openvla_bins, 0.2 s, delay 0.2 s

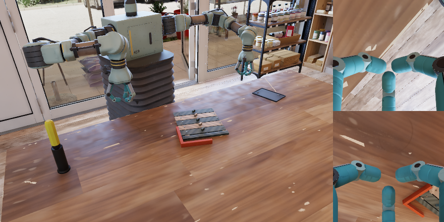R -178 -44 1066, 5 87 50, 93 -22 30, 22, tips 0 -19 133, 16 9 132, -16 9 132. L 477 -220 1561, 2 91 42, -99 6 -9, 9, tips 0 13 133, 11 -6 132, -11 -6 132. Base. Camera 654, -5 -87 -49

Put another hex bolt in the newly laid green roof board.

128 128 128 128 128 128 39 128 128 128 128 128 128 128 128 128 128 128 128 128 128 128 17 128 128 128 128 128 128 128 128 128 137 139 113
